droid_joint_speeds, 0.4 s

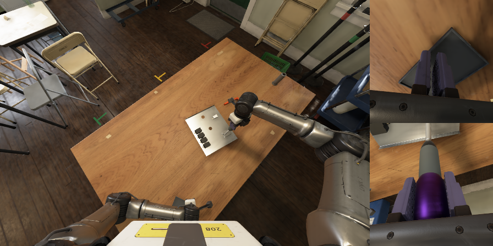R joints 60 50 -81 103 73 -92 25, 451 -279 254, -20 -10 -97, 47 -88 -1, 36. L joints 5 14 -98 105 2 -88 14, 27 -37 49, 1 -5 -100, -99 -12 0, 7. Torso joints 520. Base. Head 0 69. Camera 216 0 883, 36 0 -93, 0 -100 0

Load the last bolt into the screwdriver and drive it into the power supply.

[0.02, 0.00, 0.01, 0.02, 0.02, -0.03, 0.01, 1.00, 0.00, 0.00, 0.00, 0.00, 0.00, 0.00, 0.00, 0.91, 0.000, 0.000, 0.000, 0.000, 0.00, 0.00]
